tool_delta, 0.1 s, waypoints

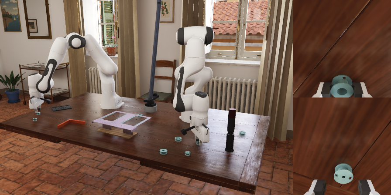R -853 635 1966, 0 100 0, 0 0 -100, 44. L 290 652 1397, -1 100 0, -20 0 98, 27. Camera 669, 0 27 96, 100 1 0

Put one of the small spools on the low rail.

R501500500 L500500494499499499496
